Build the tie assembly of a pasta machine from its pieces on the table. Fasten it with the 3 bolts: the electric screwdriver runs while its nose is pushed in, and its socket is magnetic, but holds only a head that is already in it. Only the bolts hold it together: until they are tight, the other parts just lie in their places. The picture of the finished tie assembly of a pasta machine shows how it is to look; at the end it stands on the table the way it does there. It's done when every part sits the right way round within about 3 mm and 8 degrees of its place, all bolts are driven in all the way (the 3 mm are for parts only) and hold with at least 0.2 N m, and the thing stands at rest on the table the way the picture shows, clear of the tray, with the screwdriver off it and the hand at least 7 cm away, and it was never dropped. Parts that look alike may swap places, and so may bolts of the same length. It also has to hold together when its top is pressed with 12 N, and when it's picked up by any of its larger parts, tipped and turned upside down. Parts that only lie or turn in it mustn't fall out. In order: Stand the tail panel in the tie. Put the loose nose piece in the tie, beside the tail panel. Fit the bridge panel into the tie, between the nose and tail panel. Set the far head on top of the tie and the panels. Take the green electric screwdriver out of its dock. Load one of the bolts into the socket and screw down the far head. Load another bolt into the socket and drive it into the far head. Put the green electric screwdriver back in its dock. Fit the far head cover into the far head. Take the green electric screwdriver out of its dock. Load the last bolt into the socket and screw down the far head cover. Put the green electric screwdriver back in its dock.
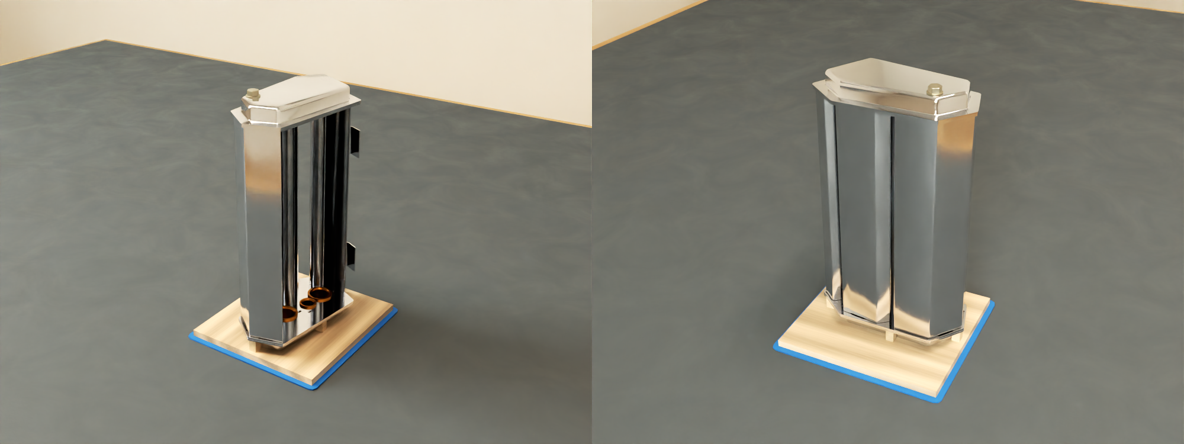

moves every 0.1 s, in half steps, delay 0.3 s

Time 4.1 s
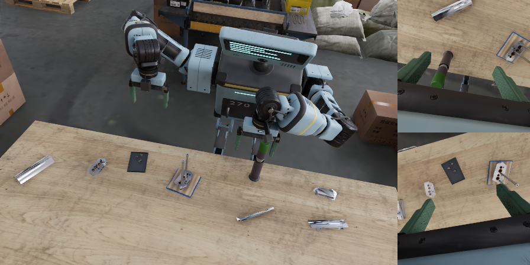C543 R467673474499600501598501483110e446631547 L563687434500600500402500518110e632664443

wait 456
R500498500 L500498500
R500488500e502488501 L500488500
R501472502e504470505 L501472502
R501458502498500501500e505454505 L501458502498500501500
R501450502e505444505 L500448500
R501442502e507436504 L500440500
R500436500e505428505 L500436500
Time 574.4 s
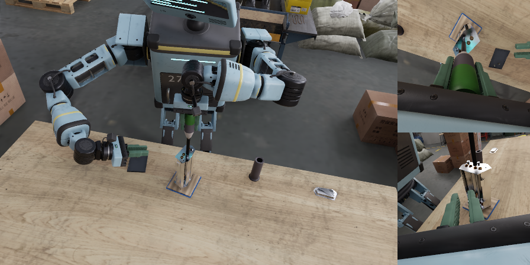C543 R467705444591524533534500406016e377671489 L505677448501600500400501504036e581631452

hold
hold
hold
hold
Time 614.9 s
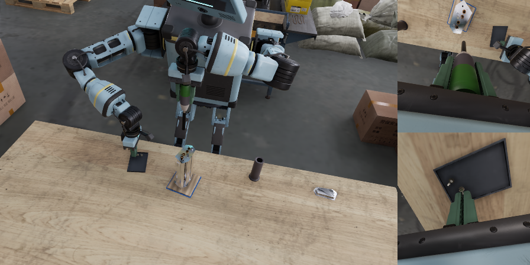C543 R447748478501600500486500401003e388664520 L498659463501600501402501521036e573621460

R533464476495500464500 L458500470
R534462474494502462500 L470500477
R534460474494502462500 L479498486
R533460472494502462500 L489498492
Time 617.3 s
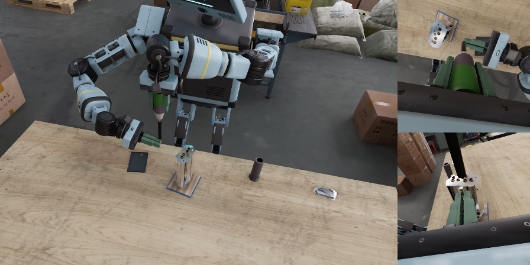C543 R479703451595525484483500401003e389678527 L479660450501600500402501521036e552622465

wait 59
L501500502500494500500
L502504504500484500500
L503508505500474500500
L503510505500468500500e508498498
L503512505500464500500
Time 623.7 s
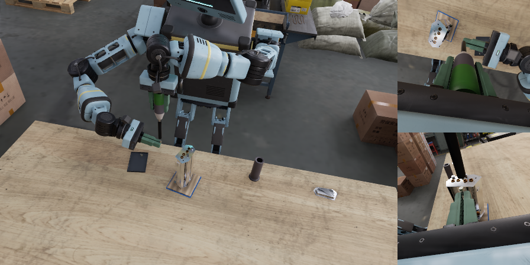C543 R479703451596524484483501401003e389678527 L479660450501600500402501519036e552622465

L500510504500464500500
R500500500 L499508503500464500500
L500504500500464500500
L500502500500472500500
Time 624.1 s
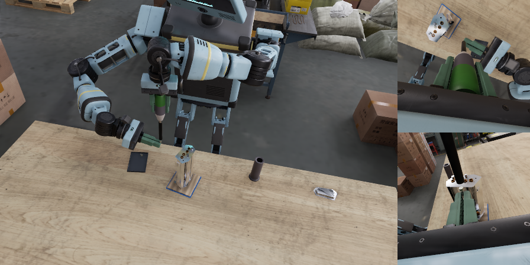C543 R479703451596524484483500401003e390678527 L479662451501600500400501496036e553623465

L501500502500486500500
hold
hold
hold
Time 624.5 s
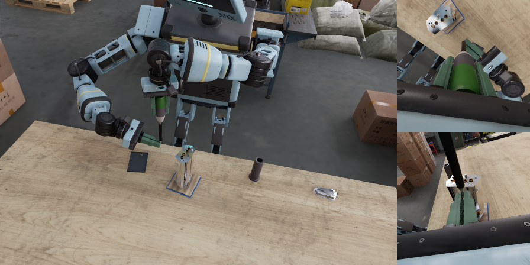C543 R479703451596524484483501401003e390678527 L479664451501600500404501471036e553623464

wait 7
L500500500
L498502501
L498504501
L500506500
L501504502501508502500
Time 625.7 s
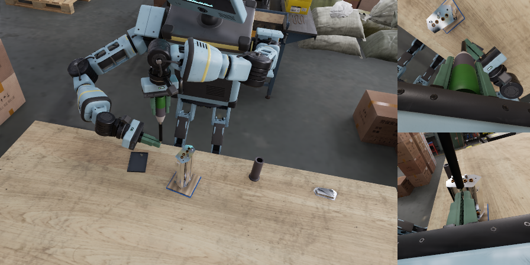C543 R479703451596524484483500401003e390678527 L479664452500600500405501469036e554623464

L502502499500522500500e504498498
Re497496499 L500502500500532500500
R501496502499500498500 L500502500500536500500e500504500
L500492500498536501500
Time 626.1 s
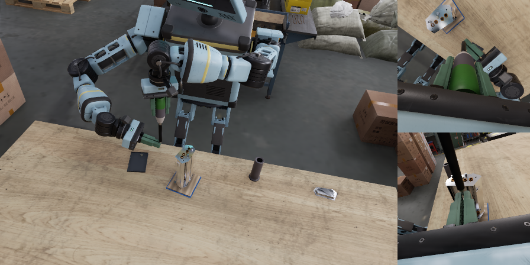C543 R479703451596525484483501401003e390678527 L479665452500600500404500471036e554624464

R502510504 L501516502502536499500
L500500500500536500500
L498498501500536500500
L498500501500536500500
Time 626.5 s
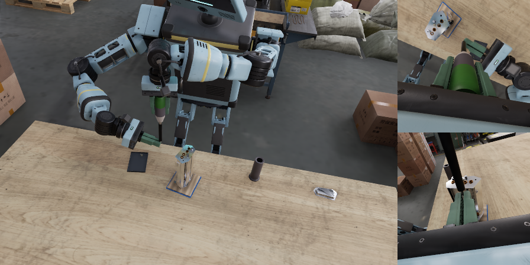C543 R479703451596524484483500401003e390677527 L479665452500600500400500497036e554624464

L500500500500536500500
L500500500500536500500
L502500499500536500500
L500500500500536500500e502498499
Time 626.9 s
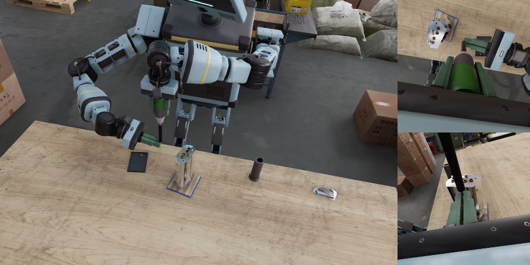C543 R479703451596524483483500401003e389677527 L479665452501600500403500525036e553625464

L500498500500536500500
L499498503500536500500
L498494501498536501500
L500502500500536500500
